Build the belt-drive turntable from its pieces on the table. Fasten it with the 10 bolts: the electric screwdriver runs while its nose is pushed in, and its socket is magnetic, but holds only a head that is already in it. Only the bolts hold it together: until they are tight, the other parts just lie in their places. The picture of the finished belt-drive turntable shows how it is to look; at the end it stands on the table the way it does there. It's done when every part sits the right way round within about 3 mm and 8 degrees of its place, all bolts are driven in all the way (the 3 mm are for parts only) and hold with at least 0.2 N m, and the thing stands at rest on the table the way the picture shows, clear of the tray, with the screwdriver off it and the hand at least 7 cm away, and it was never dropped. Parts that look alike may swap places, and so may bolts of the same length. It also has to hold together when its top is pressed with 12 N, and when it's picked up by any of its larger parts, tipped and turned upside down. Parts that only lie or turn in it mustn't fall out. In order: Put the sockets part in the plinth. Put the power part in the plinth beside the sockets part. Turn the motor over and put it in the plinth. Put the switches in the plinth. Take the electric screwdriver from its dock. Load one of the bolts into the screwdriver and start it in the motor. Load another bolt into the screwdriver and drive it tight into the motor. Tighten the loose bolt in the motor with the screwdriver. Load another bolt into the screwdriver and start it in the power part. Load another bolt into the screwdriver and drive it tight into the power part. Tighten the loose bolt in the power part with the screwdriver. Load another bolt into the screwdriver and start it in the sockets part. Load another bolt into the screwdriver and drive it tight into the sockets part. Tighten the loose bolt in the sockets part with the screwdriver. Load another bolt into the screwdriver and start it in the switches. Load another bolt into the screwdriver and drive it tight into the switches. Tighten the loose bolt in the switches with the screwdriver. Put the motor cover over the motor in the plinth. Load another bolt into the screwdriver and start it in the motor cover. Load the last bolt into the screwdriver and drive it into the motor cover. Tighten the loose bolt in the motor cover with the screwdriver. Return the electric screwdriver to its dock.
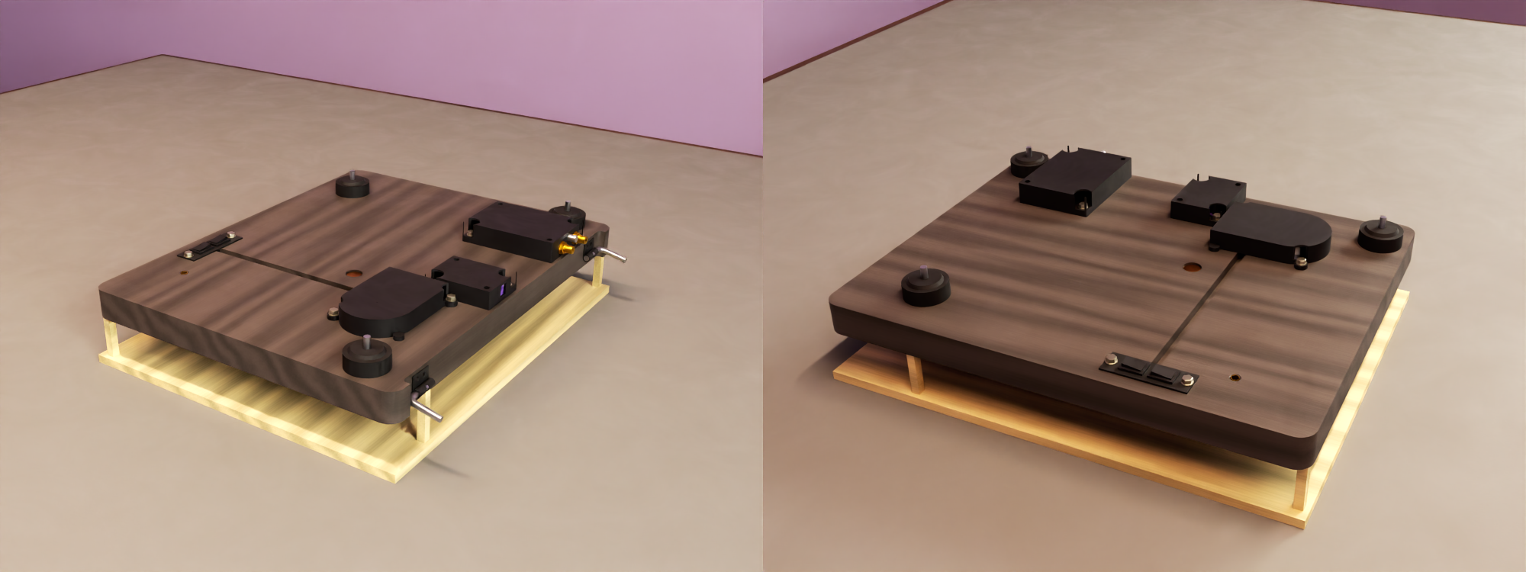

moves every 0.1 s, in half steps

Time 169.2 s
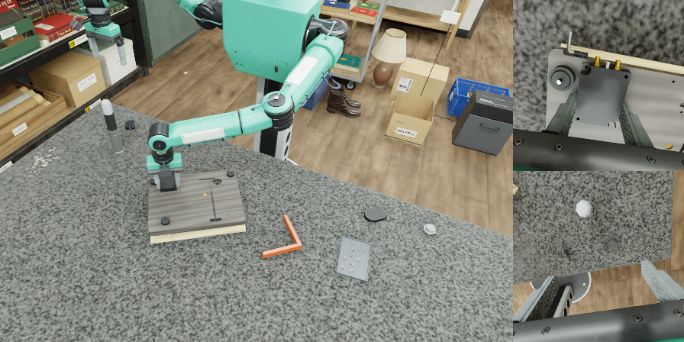C544 R380661551501600500408500540110e377594643 L438735469501600500598499521054e528662487

hold
hold
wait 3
L502494502
L502480502
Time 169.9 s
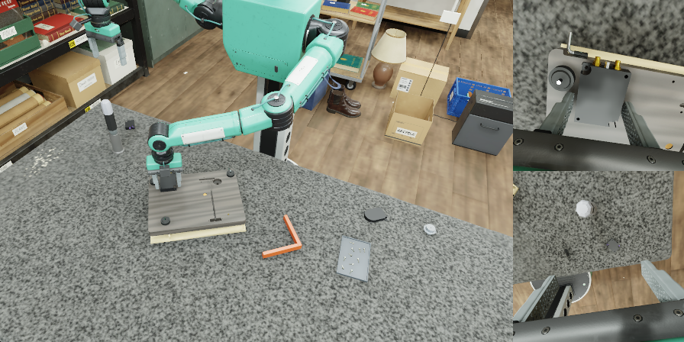C544 R380661551501600500408500540110e377594643 L438735469501600500598499521064e528662487

L506462499500500502503
L522444497498494502500
L544438494500484500497
L573460489500472500500
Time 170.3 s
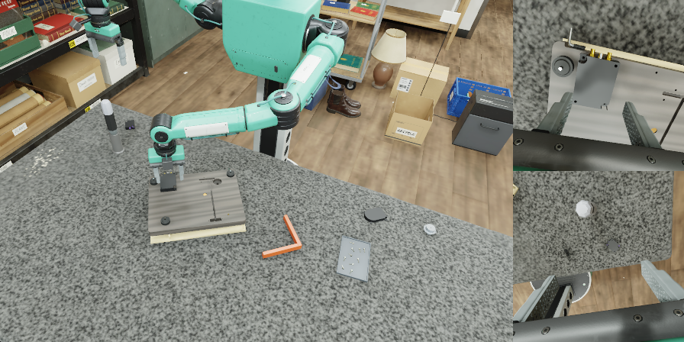C544 R380661551501600500408500540110e377594643 L442725468500600500597500526061e534657482

L601488485500462500500
L620502485500458500500
L623502489502458500497
L621502491502458500500
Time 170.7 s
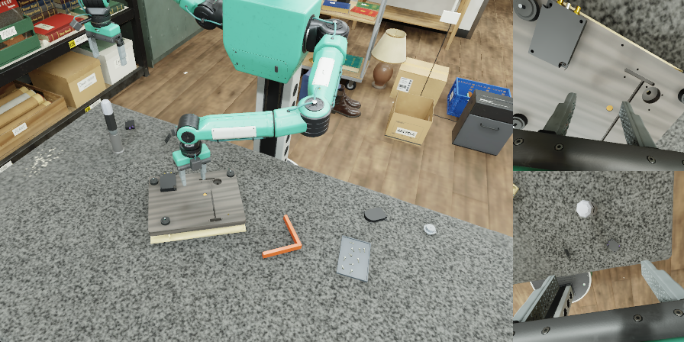C544 R380661550501600500408500540110e377595643 L464723465499600500586501552058e557656474

L617504492502456500500
L615504490500456500500
L614504488500458500496
L616502486502458500500
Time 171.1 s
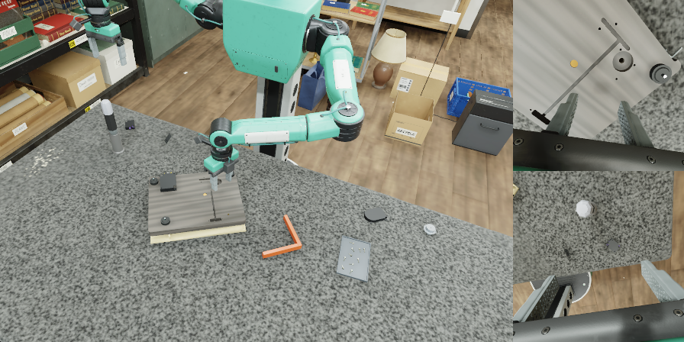C544 R380661551501600500408501540110e377595643 L488724463499600499566501575054e581657472

L618500486502458498500
L616502488502458498500
L614504488500458500496
L614502488500456500500
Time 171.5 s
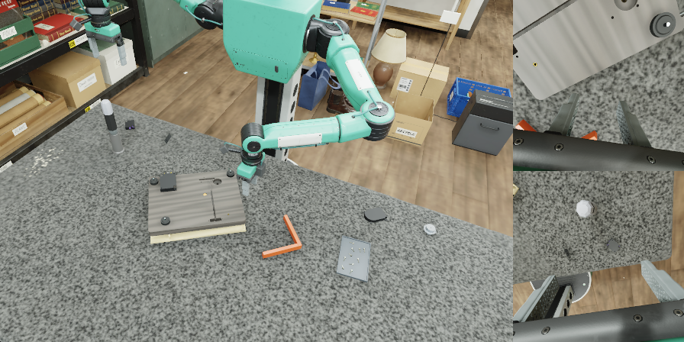C544 R380661551501600500408500540110e377595643 L512725460500600500540500592050e603657475

L615500490500456500500
L615502490500458500500
L614504488500458500497
L615502484500458500500
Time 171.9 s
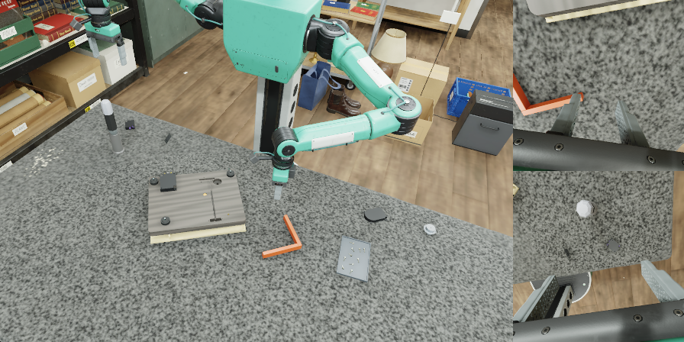C544 R380661551501600500408500540110e377595643 L536725458499600499509501600047e624655483

L617502484502458500500
L618504486502458500500
L614506488500458500500e573478551
L613504491500458498500
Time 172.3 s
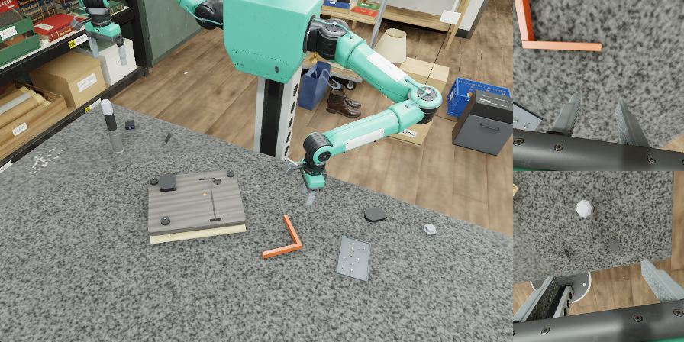C544 R380661550501600500408500540110e377595643 L560727455499600500478500598047e642652494

L613500491500458498500
L614500488500458500500
L616504488500458500500
L617504490500458500500
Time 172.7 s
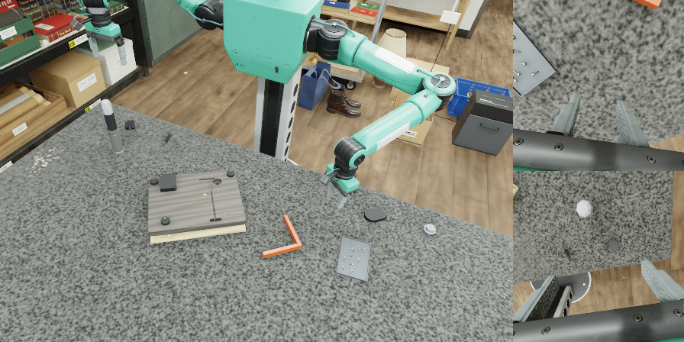C544 R380661550501600500408500540110e377595643 L584727453500600500450500586047e655648507

L616504488500458500500
L617504490500458500500
L617502490500458498500
L615502490500458498500
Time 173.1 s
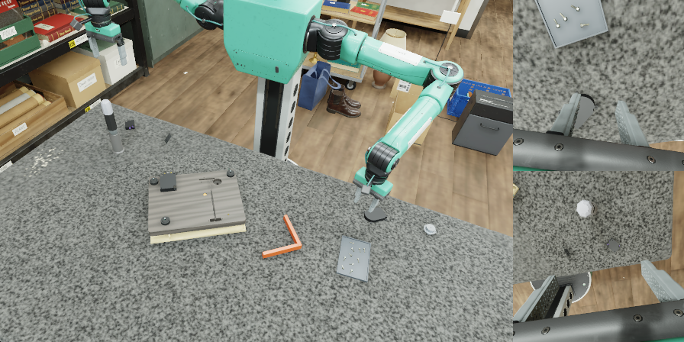C544 R380661550501600500408500540110e377595643 L608728450500600500426500567047e664644518

L612502489500458500500
L614500486500458500500
L614498486500458500500
L614498488500458498500
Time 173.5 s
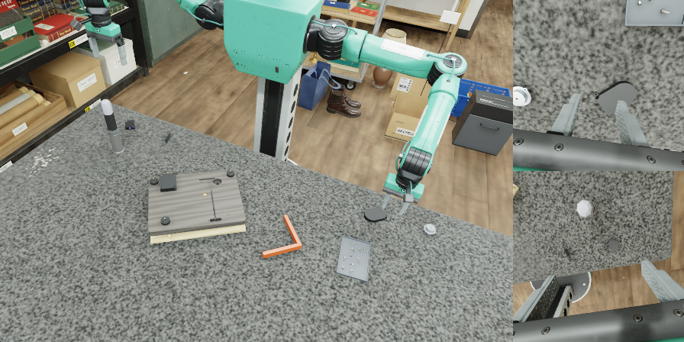C544 R380661550500600500408500540110e377595643 L632729447500600500409500541047e668640526

L614500488498458498500
L612500489498458500500
L610504489500460500500
L596522490500464498500
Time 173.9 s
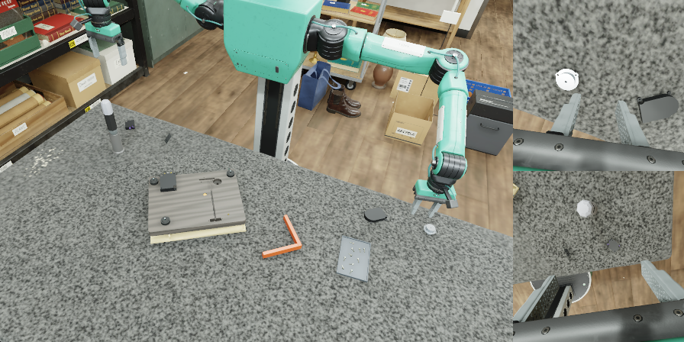C544 R380661550500600500408500540110e377595643 L656729445499600500401499512047e670639529

L576544493500470498500
L544548496
L518542500500494500500
L502522502
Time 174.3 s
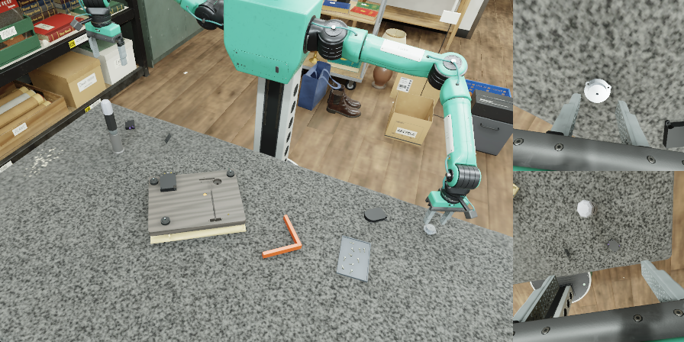C544 R380661550500600500408500540110e377595643 L667738443500600500400500498047e668641526

hold
hold
hold
hold
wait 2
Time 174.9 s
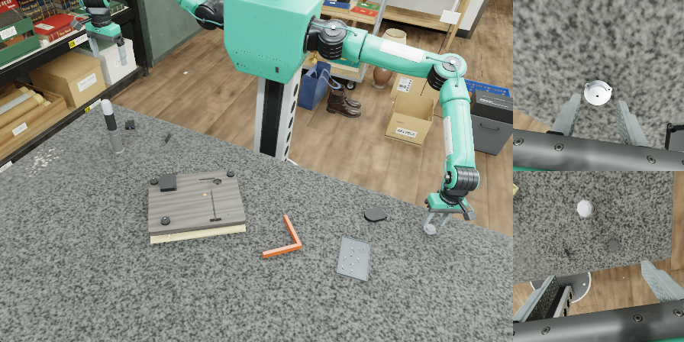C544 R380661550500600500408500540110e377595643 L667740443500600500400500498047e668641526

hold
R497500507500502500500
R492500510500504500500
R487502515500508502500e502498510
R484504520498510502500
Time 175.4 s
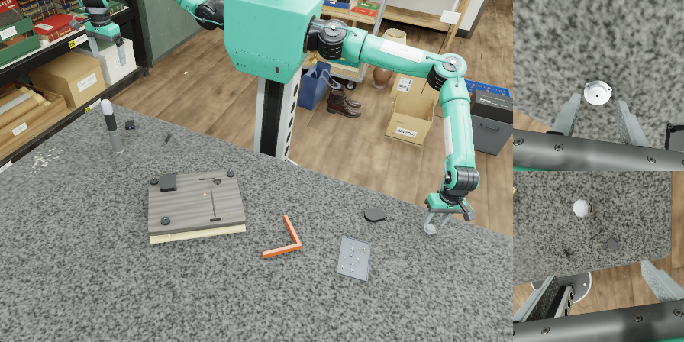C544 R379661552500600501410500543110e377595644 L667739443500600500400500498047e668641526

R481504525498514502500e503502522
R478508532500516502500
R475510534500518502500e506506527
R475514536498520502500
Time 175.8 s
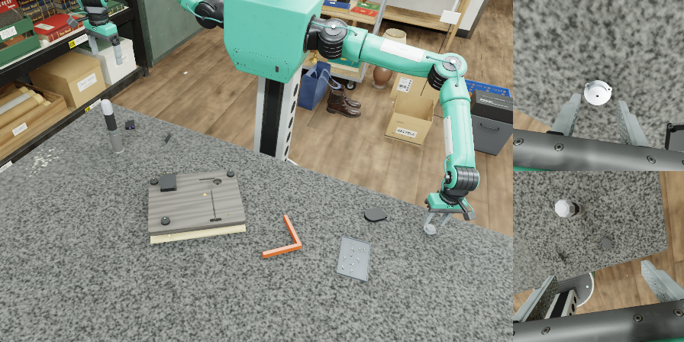C544 R375662556499600500414499551110e377597650 L667740443500600500400500498047e668641525

R474514539498522502500e506514534
R477520542500524500500
R477524542500526500500
R481528541500526500500e503528532
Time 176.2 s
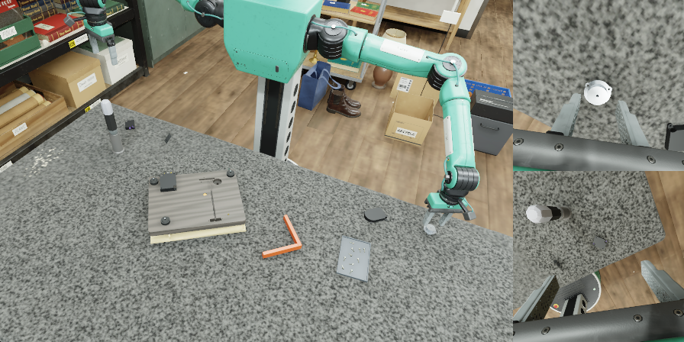C544 R370667565498600500425499567110e378602657 L667739443500600500400500498047e668641525

R482530539500524500500e501532533 L500498502
R486534538500524500500e501538531
R489536533500526500500e500540529
R494540530500524498500e498544525
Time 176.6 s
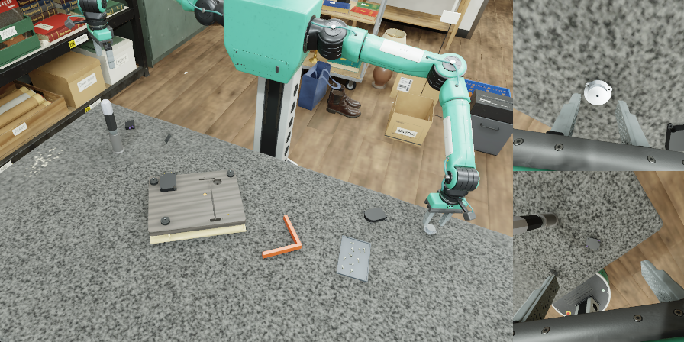C544 R367674572498600499439499579110e379609664 L667740444500600500400500498047e668641525

R499540525499522496500e497546521
R502542518500522498500e495548515
R505542513500520498500e494550510
R510540508500518498500e491548506
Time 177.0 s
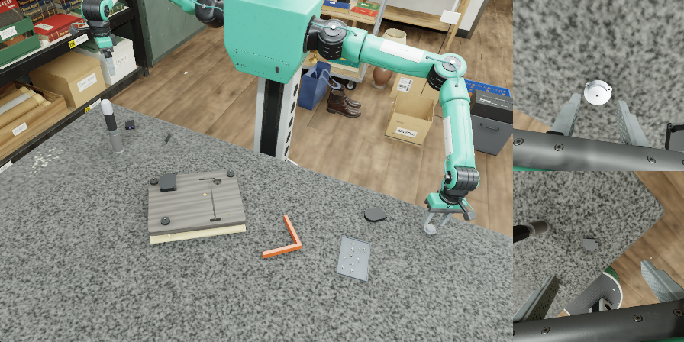C544 R367683576500600499452501588110e378618668 L667740444500600500400500498047e668641525

R511540504500516498500e492544502
R514538499502514498500e491540496
R516536496502514498500e490540494
R515528495500512500500e490534492
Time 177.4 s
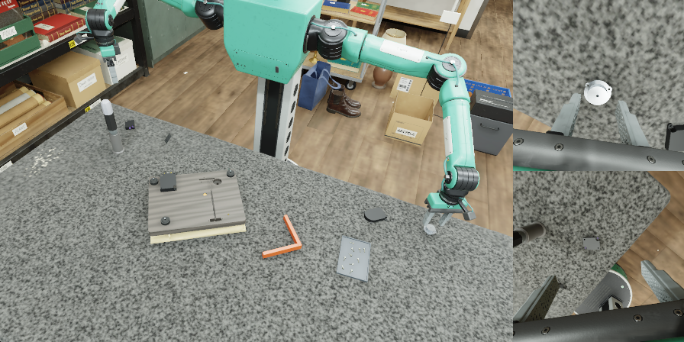C544 R369690576502600499461501592110e377627668 L667740444500600500400500498047e668641525

R515528493500510500500e491532490
R514524491500508500500
R515524493502508500500e491526488
R512516491500508502500 Le499492496
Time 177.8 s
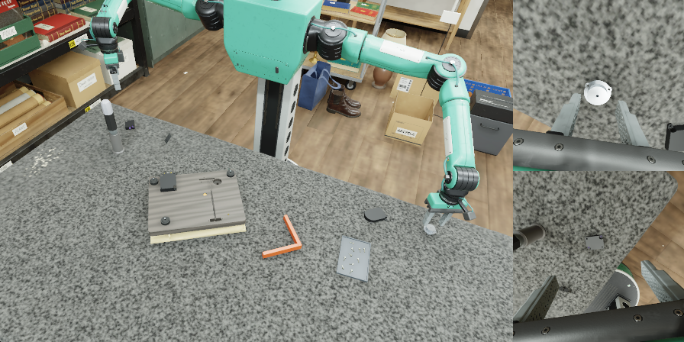C544 R372696574502600500468501595110e375632666 L667740443500600500400500498047e668642526

R510516491e493520487
R511514493500504500500 Le499496496
R509510494500504500500e494520491
R505504495 Le497492497
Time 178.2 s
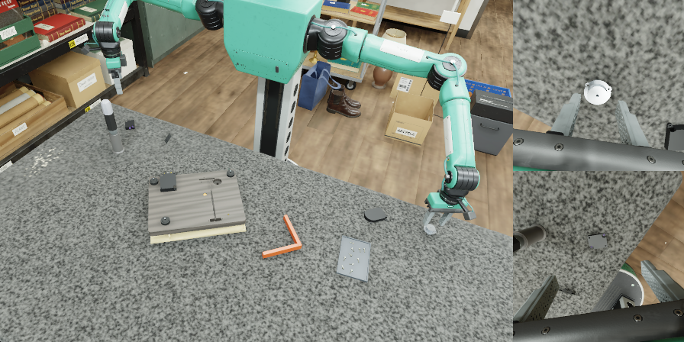C544 R375699571501600500472500596110e374634664 L667739443500600500400500498047e668641526

R505508497500502500500e496518493
Le499492496
R502502502e498512498
Le499492496
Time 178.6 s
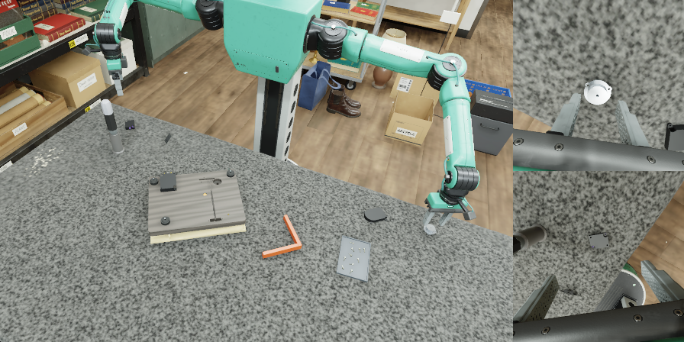C544 R376700571501600500473500596110e374635663 L667739443500600500400500498047e668641526

Re500512498
Le499494496
Re500510498
Le499494496
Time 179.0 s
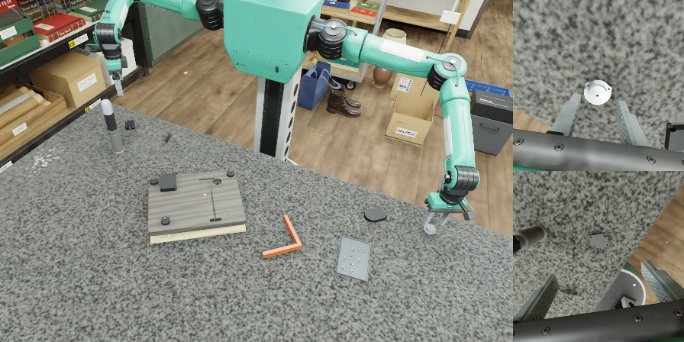C544 R376700571501600500473500596110e374635663 L667739443500600500400500498047e668641526

Re500510498
hold
hold
hold
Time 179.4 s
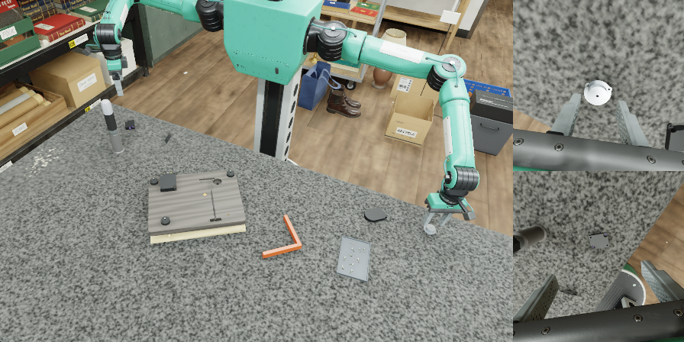C544 R376700571501600500473500596110e374636663 L667739443500600500400500498047e668642526

hold
hold
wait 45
R500500502500500502494
R500510502
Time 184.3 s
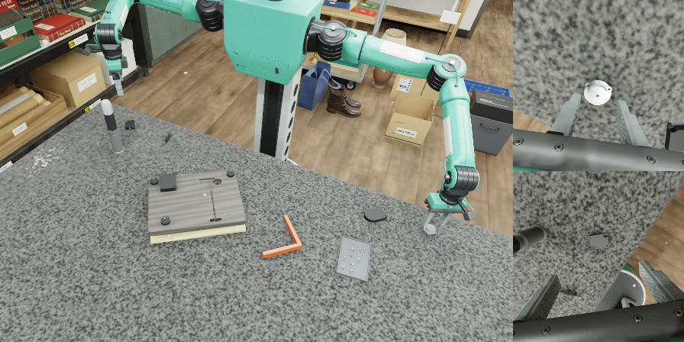C544 R376701571500600500473500596104e374636663 L667740444500600500400500498047e668642526

R501526504500500500485
R501552504
R500580502500500500486
R500598502
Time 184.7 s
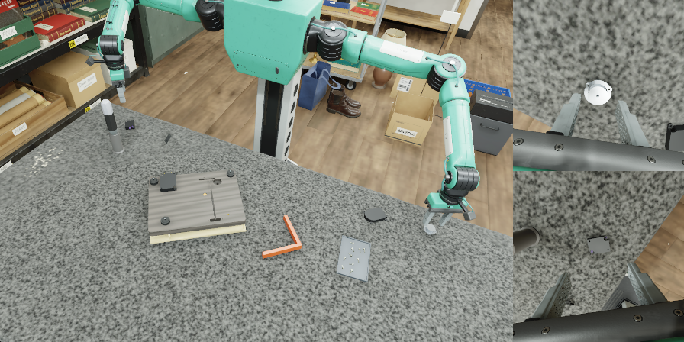C544 R376714571500600501473499596076e373637661 L667740444500600500400500498047e668642526

R500608502498500500493
R500606502
R500600502
R500582500
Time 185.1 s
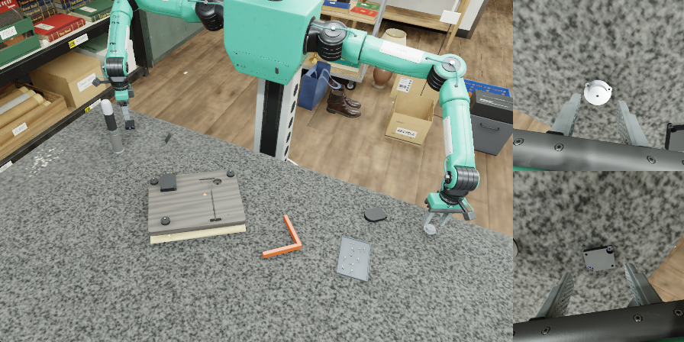C544 R376733571500600500473500596069e371642656 L667740443500600500400500498047e668642526

R500560502
R500534502
R500512502500500502503
hold
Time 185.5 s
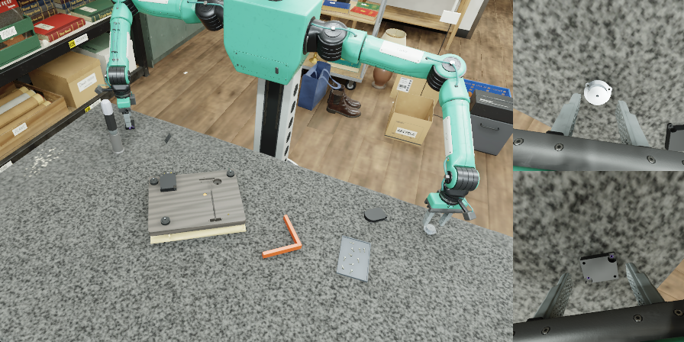C544 R376742571500600500473499596072e370645653 L667740444500600500400500498047e668642526

R500498502500500500494
hold
hold
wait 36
R498498502500500500503
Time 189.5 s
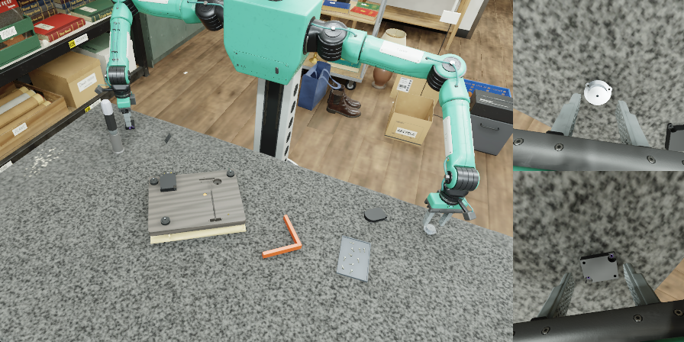C544 R376742571500600500473500596066e370645653 L667740443500600500400500498047e668642526

R498506502
R499516504500500498492
R499524506
R497526505
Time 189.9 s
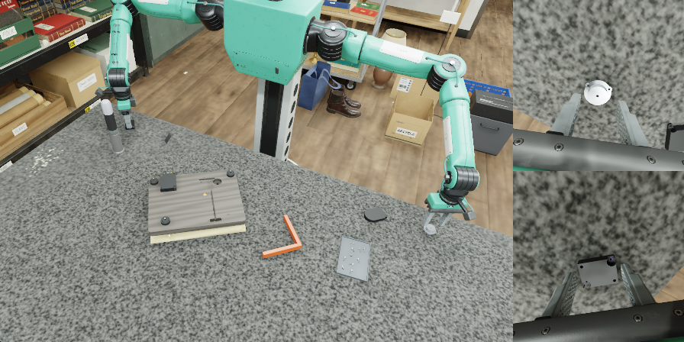C544 R376746571501600500473500596059e369646653 L667740443500600500400500498047e668642526

R498522502
R500514502
R500506502
hold
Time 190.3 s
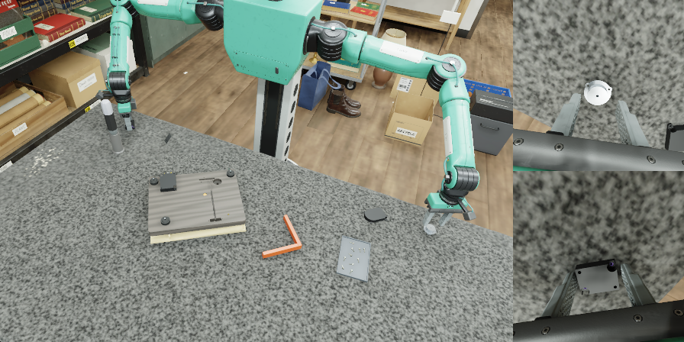C544 R376748572501600500473500596059e369647652 L667740443500600500400500498047e668642526

hold
R500500502498500500487
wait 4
R498500502500500500495
hold
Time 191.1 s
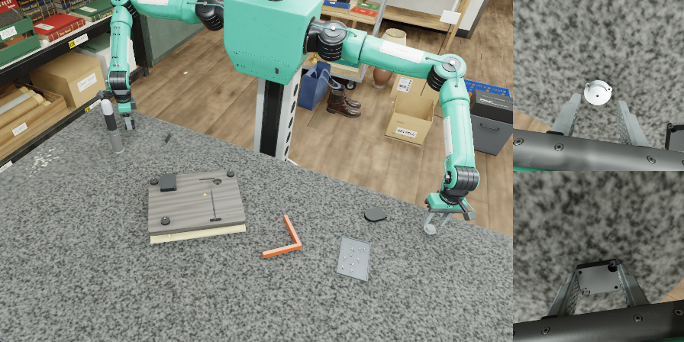C544 R376749572501600500473501596050e369647652 L667740443500600500400500498047e668642526

hold
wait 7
R500498502
R500484502
R502466502
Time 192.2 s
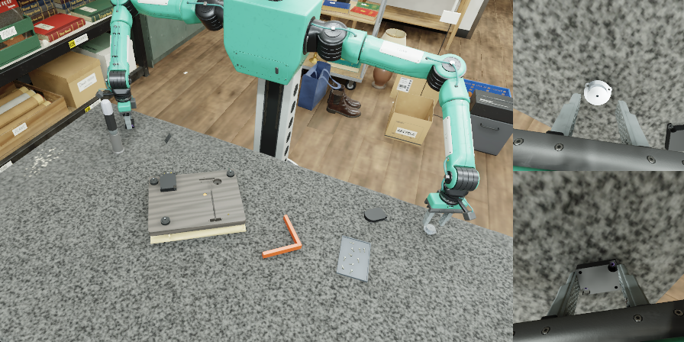C544 R376747572500600500473500596050e369647652 L667740443500600500400500498047e668642526

R508440500500496500500
R516422498500488500500
R544430496500466500500
R574452491500444500500
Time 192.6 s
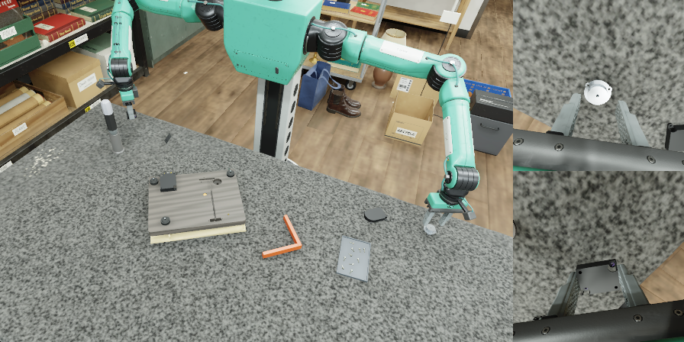C544 R382733571500600500457500590050e370642656 L667739444500600500400500498047e668642526

R590474482502432500500
R589484467500428498500
R584488452500426498500
R578488439500426500500e482548420
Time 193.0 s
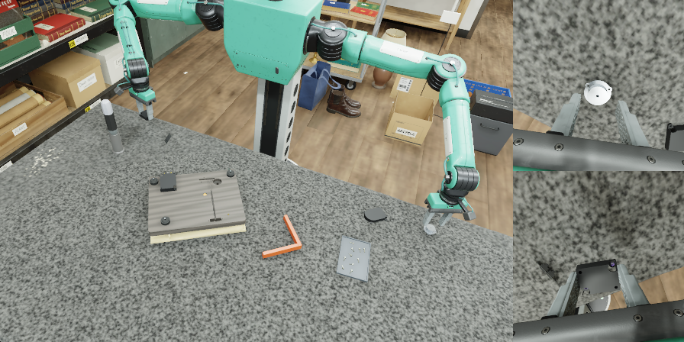C544 R400729563501600500418500557050e368648649 L667740443500600500400500498047e668642526

R572488430500426500500
R568488427500428500500
R568490427500428500500
R569488425500428500500
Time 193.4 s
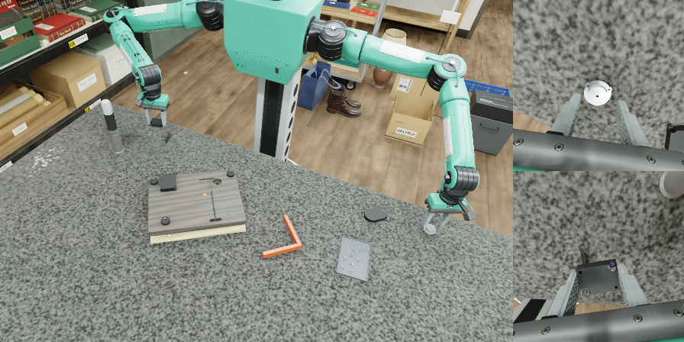C544 R413727549500600501401500514050e366659628 L667740443500600500400500498047e668642526

R568488421500428498500e506536384
R565488416498428498500
R561486414498428500500
R560486413498428500500
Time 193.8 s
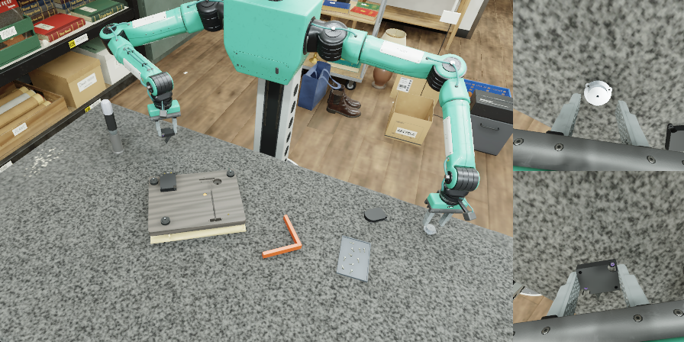C544 R428725529500600501410501456050e369666604 L667740443500600500400500498047e668642526

R560488411500428500500
R560490411500430500500
R560490413498430500500e541498392
R560488413498428498500
